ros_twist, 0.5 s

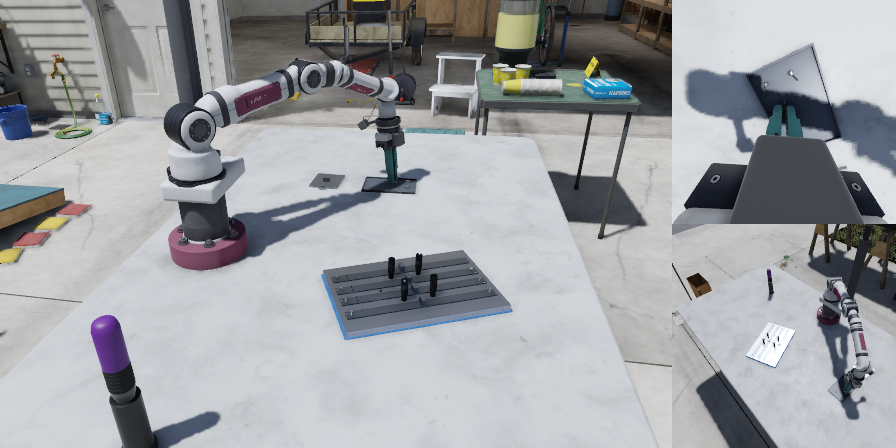R 367 438 777, 11 -6 -99, -48 -88 0, 6. Camera 501 -946 1355, -19 87 -46, 98 20 -3

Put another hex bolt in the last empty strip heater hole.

twist: {linear: {x: 0.073, y: -0.074, z: 0.056}, angular: {x: -0.22, y: -0.17, z: 0.54}}
gripper: {position: 0.000}
